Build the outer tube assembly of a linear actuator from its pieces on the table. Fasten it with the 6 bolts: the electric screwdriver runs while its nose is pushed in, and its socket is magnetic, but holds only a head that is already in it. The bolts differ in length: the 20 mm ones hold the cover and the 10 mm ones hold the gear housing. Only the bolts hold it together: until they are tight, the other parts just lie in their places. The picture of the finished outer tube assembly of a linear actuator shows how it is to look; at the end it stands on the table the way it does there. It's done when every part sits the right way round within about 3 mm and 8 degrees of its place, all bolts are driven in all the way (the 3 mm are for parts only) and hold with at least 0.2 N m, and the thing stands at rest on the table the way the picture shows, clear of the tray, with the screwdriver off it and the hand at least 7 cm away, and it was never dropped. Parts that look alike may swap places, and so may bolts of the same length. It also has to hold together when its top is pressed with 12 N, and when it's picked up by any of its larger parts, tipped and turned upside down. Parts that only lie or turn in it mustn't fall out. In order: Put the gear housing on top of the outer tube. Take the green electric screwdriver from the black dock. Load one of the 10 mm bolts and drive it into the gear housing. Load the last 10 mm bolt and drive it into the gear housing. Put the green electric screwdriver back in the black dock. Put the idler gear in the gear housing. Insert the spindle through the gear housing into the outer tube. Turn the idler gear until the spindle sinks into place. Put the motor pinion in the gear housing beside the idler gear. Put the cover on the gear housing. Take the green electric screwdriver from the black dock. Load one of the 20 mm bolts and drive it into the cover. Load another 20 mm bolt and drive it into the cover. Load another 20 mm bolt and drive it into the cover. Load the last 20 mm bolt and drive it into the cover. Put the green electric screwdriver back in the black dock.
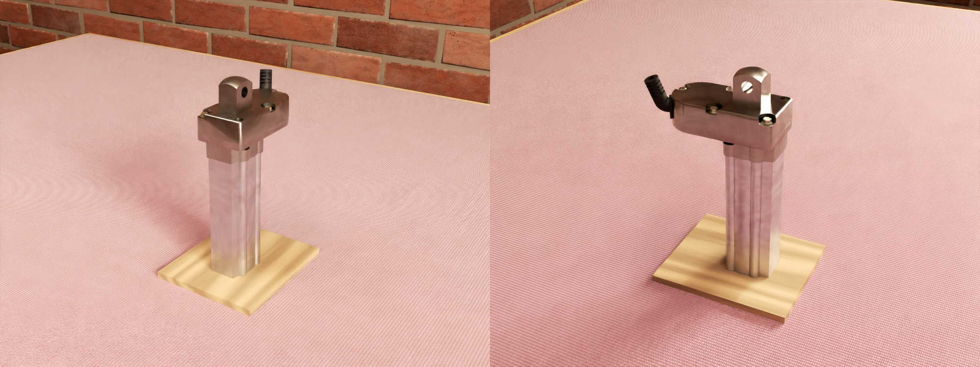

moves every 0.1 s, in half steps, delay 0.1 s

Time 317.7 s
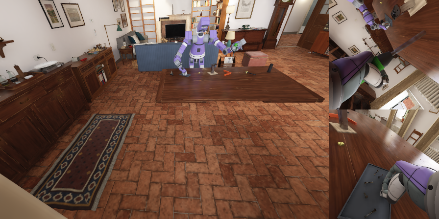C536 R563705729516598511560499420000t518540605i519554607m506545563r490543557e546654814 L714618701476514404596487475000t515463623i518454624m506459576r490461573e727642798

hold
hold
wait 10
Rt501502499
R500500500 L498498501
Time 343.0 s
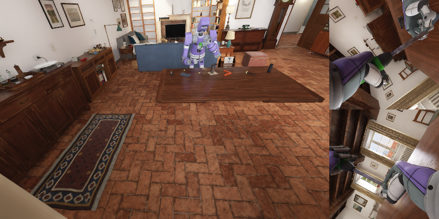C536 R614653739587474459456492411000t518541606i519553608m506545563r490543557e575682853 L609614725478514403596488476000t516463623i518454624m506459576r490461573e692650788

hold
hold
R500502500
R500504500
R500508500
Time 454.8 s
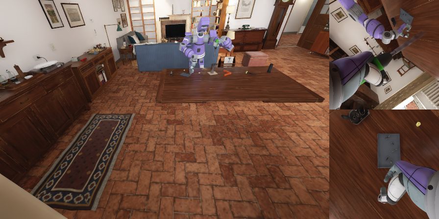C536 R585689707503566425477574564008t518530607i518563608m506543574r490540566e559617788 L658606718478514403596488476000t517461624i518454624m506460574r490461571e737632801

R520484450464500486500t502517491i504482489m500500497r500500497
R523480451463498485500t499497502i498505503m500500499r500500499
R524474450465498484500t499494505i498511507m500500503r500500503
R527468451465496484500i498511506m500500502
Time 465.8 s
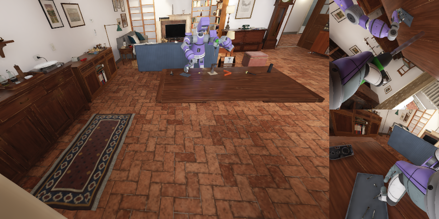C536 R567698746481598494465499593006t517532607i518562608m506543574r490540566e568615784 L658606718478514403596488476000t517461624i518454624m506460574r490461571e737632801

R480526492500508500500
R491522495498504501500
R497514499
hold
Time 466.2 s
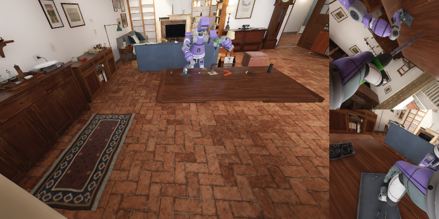C536 R564703744481598495470499596006t517532607i518562608m506543574r490540566e571621785 L658606718478514403596488476000t517461624i518454624m506460574r490461571e737632801

hold
hold
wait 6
R500502500
R500504500
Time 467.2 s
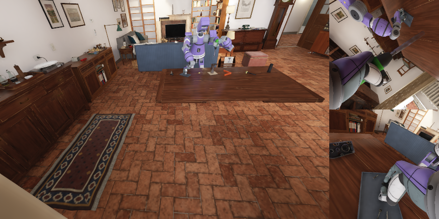C536 R563704744481598495471499596006t517532607i518562608m506543574r490540566e571622785 L658606718478514403596488476000t517461624i518454624m506460574r490461571e737632801

hold
R500504500
hold
hold
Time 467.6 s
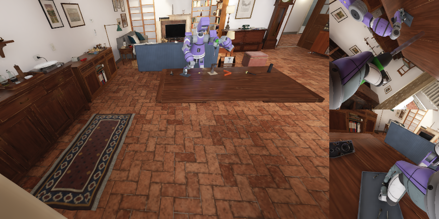C536 R563704744481598495471500596005t518532606i518562608m506543574r490540566e571622785 L658606718478514403596488476000t517461624i518454624m506460574r490461571e737632801

hold
Rt500503500i500498500
Rt500503499i500497499m500500499r500500499
Rt500504498i500495498m500500497r500500497
R499504503t500503498
Rm500500497r500500497
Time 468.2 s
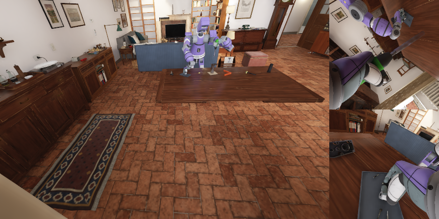C536 R563705744481598495471499596000t518536605i518558607m506543572r490540564e571622785 L658606718478514403596488476000t517461624i518454624m506460574r490461571e737632801

Rt500502500m500500497r500500497
Ri500499500m500500497
R500502500t500502500i500498500m500500497r500500497
Rm500500497r500501497
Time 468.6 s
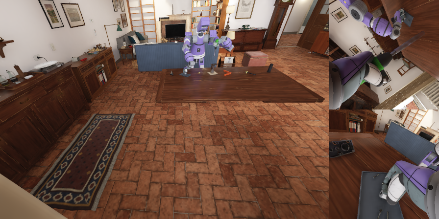C536 R563705744481598495471499596000t518538604i519556606m506543568r490540561e571622785 L658606718478514403596488476000t517461624i518454624m506460574r490461571e737632801

R500504500m500500497
Rt500501500i500499500r500501498
R500502500t500501500i500499500m500501498r500501498
hold
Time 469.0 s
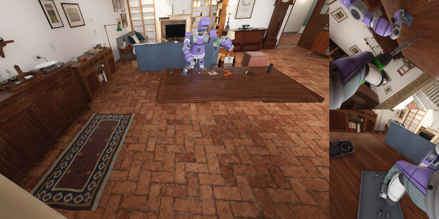C536 R563705744481598495471499596000t518539604i519555606m506543565r490541558e572623785 L658606718478514403596488476000t517461624i518454624m506460574r490461571e737632801

Rt500501501m500501499r500501499
R500504500i500499501m500501499
hold
Rt500501500i500498500
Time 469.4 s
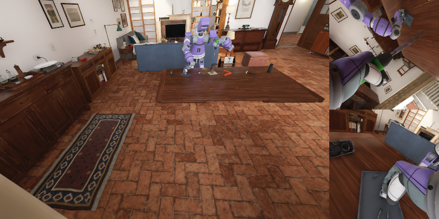C536 R563705744481598495471499596000t518540604i519554606m506545564r490542557e572623785 L658606718478514403596488476000t517461624i518454624m506460574r490461571e737632801

Rt500502500
hold
hold
hold
Re486528512
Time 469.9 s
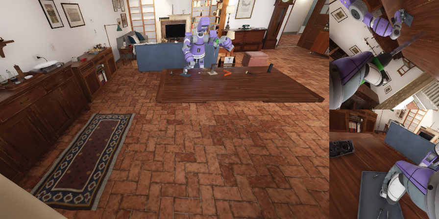C536 R563705744481598495471499596000t518540604i519554606m506545563r490542557e572623785 L658606718478514403596488476000t517461624i518454624m506460574r490461571e737632801

hold
hold
R498504501500500500500
hold
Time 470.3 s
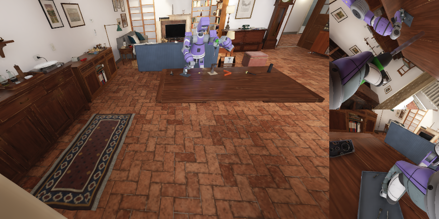C536 R564705744481598495471499596000t518540605i519554606m506545563r490542557e570626786 L658606718478514403596488476000t517461624i518454624m506460574r490461571e737632801

hold
R498502501
hold
Ri500498499
R500500500
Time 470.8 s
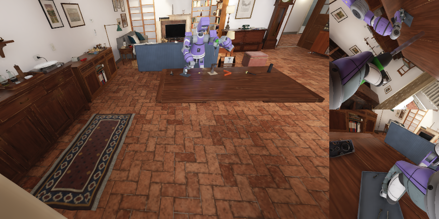C536 R563705744481598495471499596000t518540605i519554606m506545563r490542557e570626786 L658606718478514403596488476000t517461624i518454624m506460574r490461571e737632801

hold
hold
Ri500497499
hold
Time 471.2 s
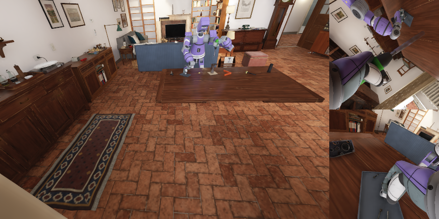C536 R563705744481598495471499596000t518540605i519554606m506545563r490542557e570626786 L658606718478514403596488476000t517461624i518454624m506460574r490461571e737632801

Rt500502499
hold
Rt500503499
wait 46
Ri501497498
hold
hold
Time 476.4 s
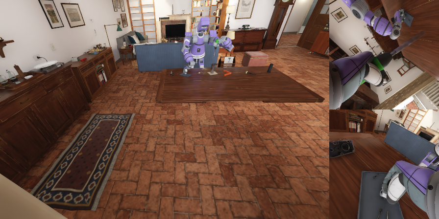C536 R563705744481598495471499596000t518541605i519554607m506545563r490542557e570626786 L658606718478514403596488476000t517461624i518454624m506460574r490461571e737632801

hold
hold
hold
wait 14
R498494501 L494500501
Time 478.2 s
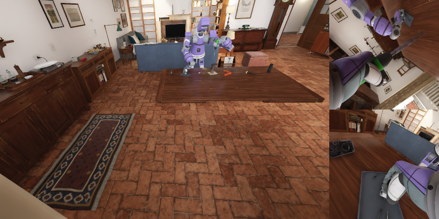C536 R563705744481598495471499596000t518541605i519554607m506545563r490542557e570626786 L658606718478514403596488476000t517461624i518454624m506460574r490461571e737632801

R498478501 L479500503
R501456502 L459498507500502500500
R506434504500502496500 L439498512502504499500
R518432514504504489500e459462507 L422500514501506497500
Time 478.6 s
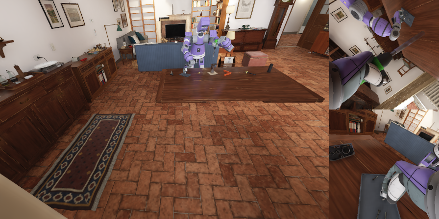C536 R563702744481598495471499596000t518541605i519554607m506545563r490542557e566622786 L655606718478514403596488476000t517461624i518454624m506460574r490461571e735633798

R538454528509510478500 L412500517501506497500
R554484538512514470500 L409500518502506499500
R561500541513516467500 L407500519500506500500
R561506543513516467500 L407500519499506498500
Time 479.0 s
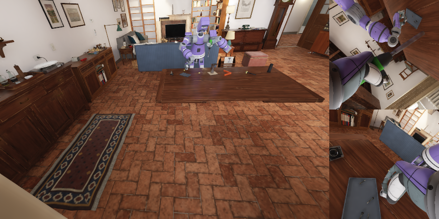C536 R571690750495600500477499597000t518541605i519554607m506545563r490542557e558617788 L636606721473514405595487472000t517461624i518454624m506460574r490461571e724634791

R561506543513516467500 L407502519501506497500
R560502540513516467500 L412508517502506499500
R563498538513518467500 L418518514
R564494535513518467500 L435526512500504500500
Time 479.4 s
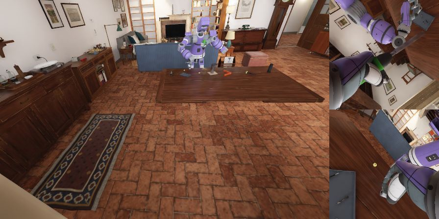C536 R585691759519598508487494599000t518541605i519554607m506545563r490542557e553620791 L616607725469513406594486468000t517461624i518454624m506460574r490461571e709636784

R559488533515518468500 L468534507
R560484531515520468500 L492532502
R556480528514520471500
R556478528516520470500 L500504500
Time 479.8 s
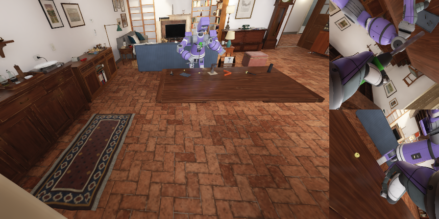C536 R599688766541590514498486599000t518541605i519554607m506545563r490542557e549624794 L607614726468513406593486466000t517461624i518454624m506460574r490461571e703640784

R553474525517520471500i500497499
R551470522519522471500
R549466518520522472500
R544462516520520472500t501503499
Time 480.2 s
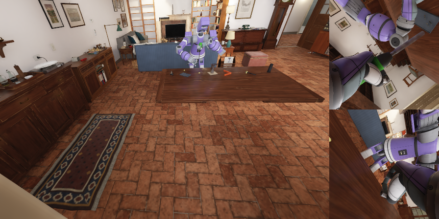C536 R610683771558580516508475597000t518541605i519554607m506545563r490542557e546629797 L607614726468513406593486466000t517461624i518454624m506460574r490461571e703640784

R540460514521520474500i501497498
R538462510522520476500e489512514
R538460508522522476500
R531460505522520476500
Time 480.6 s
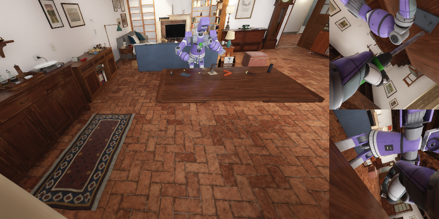C536 R621673775577562516517456588000t518541606i519554607m506545563r490542557e544632801 L607614726468513406593486466000t517461624i518454624m506460574r490461571e703640784

R525458501524520477500
R524456499525520479500
R521456497525518479500
R519458493527518478500
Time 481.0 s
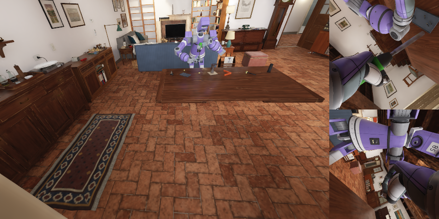C536 R627665775586548514521441578000t518541606i520554607m506545563r490542557e542635804 L607614726468513406593486466000t517461624i518454624m506460574r490461571e703640784

R516458492528518480500
R513460491526518480500
R510460488528518480500
R504462485531516480500
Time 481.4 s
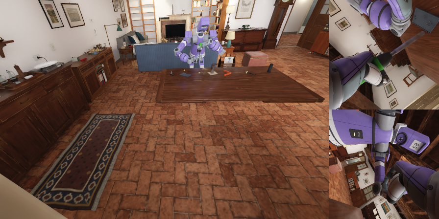C536 R632654773595531509520422560000t518541606i520554607m506545563r490542557e540639807 L607614726468513406593486466000t517461624i518454624m506460574r490461571e703640784

R501466484530514483500
R500466482531516482500
R499468480531514482500
R497470479532514484500
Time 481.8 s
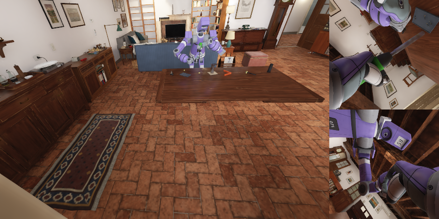C536 R632645770598517503515409538000t518541606i520554607m506545563r490542557e539642811 L607614726468513406593486466000t517461624i518454624m506460574r490461571e703640784

R494472479532514484500
R491476478532512484500e494508514
R490482476532510484500
R489486474532510484500
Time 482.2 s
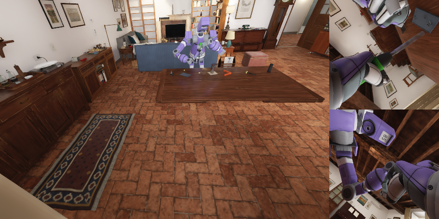C536 R631639765600506497506401514000t518541606i520554607m506545563r490542557e538645814 L607614726468513406593486466000t517461624i518454624m506460574r490461571e703640784

R488488475532510484500
R486488476533508486500
R485492474535508485500
R484494472535508485500
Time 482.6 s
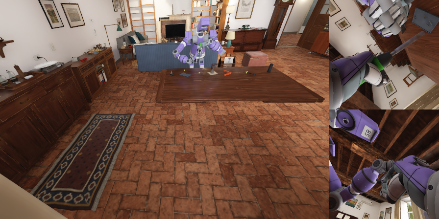C536 R629636759600497491497400493000t518541606i520554607m506545563r490542557e537647817 L607614726468513406593486466000t517461624i518454624m506460574r490461571e703640784

R483498475535506485500
R484502477533506486500
R485506478533504486500
R485510478536504487500
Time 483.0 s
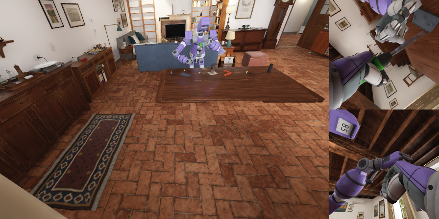C536 R625635753598489484484408465000t518541606i520554607m506545563r490542557e536650821 L607614726468513406593486466000t517461624i518454624m506460574r490461571e703640784

R485514478536504487500
R484516477535502485500e497504513
R484518477535502485500
R484518477534502488500
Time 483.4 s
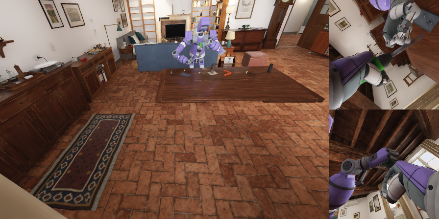C536 R622637748597484479475422443000t518541606i520554607m506545563r490542556e536652824 L607614725468512406593486466000t517461624i518454624m506460574r490461570e703640784

R486520480536500487500r500501501 Li505524486
R488522486535498485500
R491526487535498485500 L498498505
R491528487535496485500 Lt505471487
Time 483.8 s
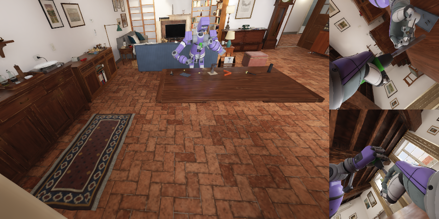C536 R618641744595481474468442425000t518541606i520553607m506545563r490543557e535653828 L607614725468512406593485466000t517461624i518454624m506460574r490461570e704640784

R493530490535496485500i500498499
R494532492535496485500
R496532493536494487500
R499532494534494488500
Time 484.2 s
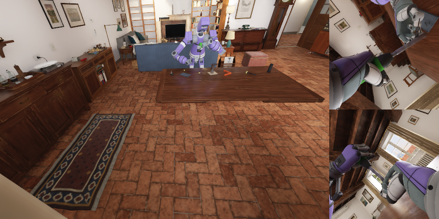C536 R616648742593477470464467413000t518541606i520553607m506545563r490543557e534655831 L607614726467512406593484466000t517462624i518454624m506460574r490461571e704640784

R499532494531496487500e496500504
R497528495528496489500
R498520496522496491500
R499512498514498493500t500504498
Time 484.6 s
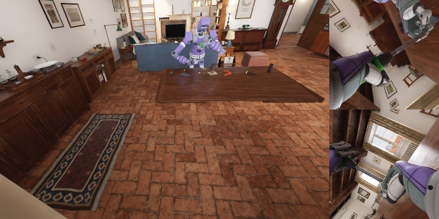C536 R615654740592476468466493406000t518541606i519553607m506545563r490543557e534655833 L607614726467513406593485466000t518461624i518454624m506460574r490461571e704640784

hold
hold
hold
Rt501503498 L500500500502500499500
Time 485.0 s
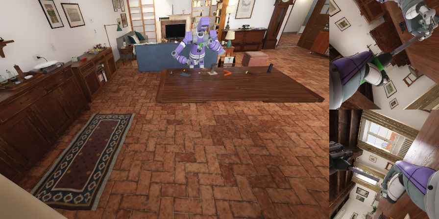C536 R615656740591475467466500406000t518541606i519553607m506545563r490543557e534655833 L607614726468513406593486466000t518461624i518454624m506460574r490461571e703640784

hold
hold
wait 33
Rt500503498
hold
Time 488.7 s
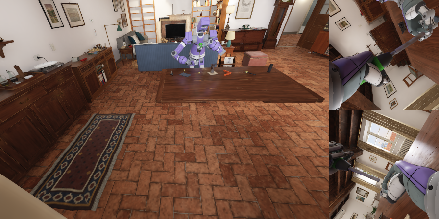C536 R615656740591475467466499406000t518541606i519553607m506545563r490543557e534655833 L607614726468513406593486466000t518461624i518454624m506460574r490461571e703640784

hold
hold
hold
hold
hold
hold
hold
hold
Lt504471486
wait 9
R500500500498500501500
R499500498494498501500 L501500502504502498500
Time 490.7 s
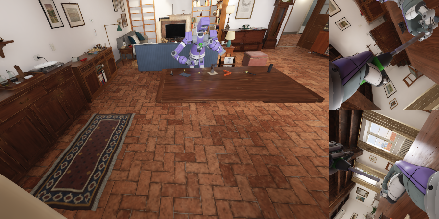C536 R615656740591475467466499406000t518541606i519553607m506545563r490543557e534655833 L607614726468513406593486466000t517461624i518454624m506460574r490461571e703640784

R499500498489496501500 L503500501504504498500
R500500500489496501500 L502500499504504498500
R502500499492498502500
R500500500
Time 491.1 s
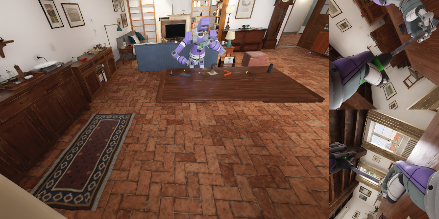C536 R615656740592474471468493405000t518541606i519553607m506545563r490543557e534654831 L607615726466515407592486464000t517461624i518454624m506460574r490461571e704639784

hold
L501498502502500499500
hold
hold
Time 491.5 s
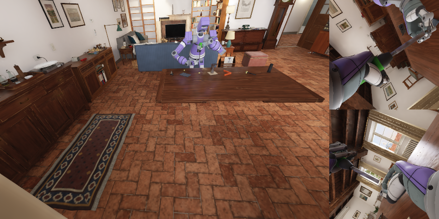C536 R615656740592474471468492405000t518541606i519553607m506545563r490543557e534654831 L607615726466515407592486464000t517461624i518454624m506460574r490461571e704639784

L500500500
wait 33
R500498500499498498500
R500496500499496498500
R500494500499496498500
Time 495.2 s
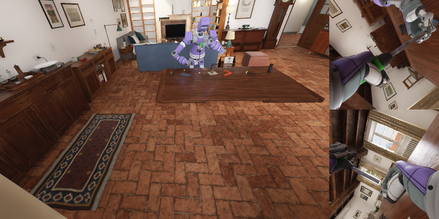C536 R615656740592473472469492405000t518541606i519553607m506545563r490543557e534654830 L607615726466515407592486464000t517461624i518454624m506460574r490461571e704639784

R500494500
R500494500
hold
R500498500
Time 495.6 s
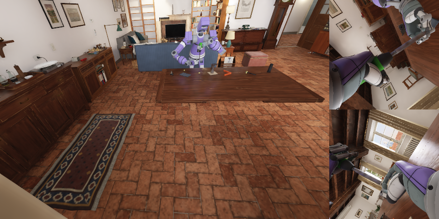C536 R615654740593473474471492405000t518541606i519553607m506545563r490543557e533653830 L607615726466515407592486464000t517461624i518454624m506460574r490461571e704639784

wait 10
R500498500
Li505525486
R500496500
Lt504472487
R501498502 Li506526485
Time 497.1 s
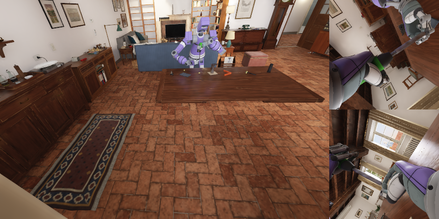C536 R615654740592473474470492405000t518541606i519553607m506545563r490543557e533653830 L607615726466515407592486464000t517460624i517453624m506460574r490461571e704639784

R501498502
hold
R500498500
Rt500504498
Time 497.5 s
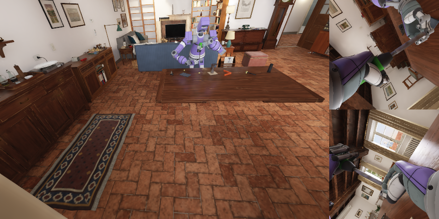C536 R615653740592473474470492405000t518541606i519553607m506545563r490543557e533653830 L607615726466515407592486464000t517461624i517454624m506460574r490461571e704639784

Lt505472487
hold
R500502500
R500504500
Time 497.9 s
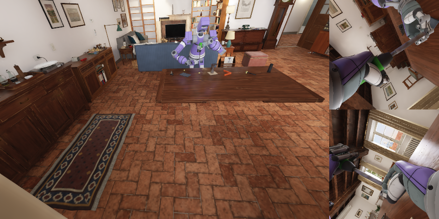C536 R615653740592473474470492405000t518541606i519553607m506545563r490543557e533653830 L607615726466515407592486464000t518461624i517454624m506460574r490461571e704639784

R500508500 Lt504472487
R500510500
R498512501
R498510501i500497499
